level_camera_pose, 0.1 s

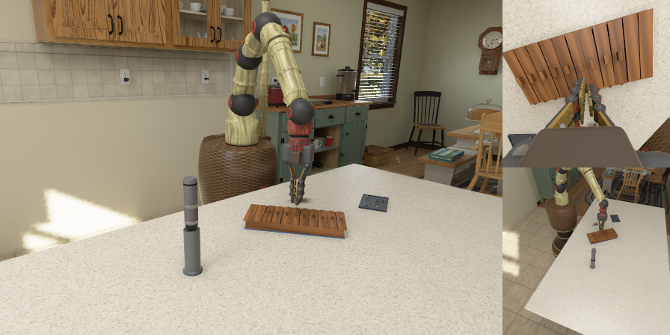R 154 399 1080, 0 100 -1, -92 0 38, 4. Base. Camera 474, 0 27 96, 100 -2 0
R539600520500600499408500538004 B500500500

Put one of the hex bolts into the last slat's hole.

R551600519501600500405501530001
